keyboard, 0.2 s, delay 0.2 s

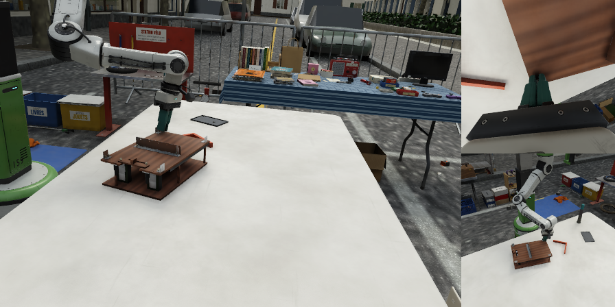R -207 404 1250, -19 98 -7, -39 -14 -91, 6. Base. Camera 1266, 2 36 93, 100 -7 0

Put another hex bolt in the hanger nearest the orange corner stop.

> f1 x6
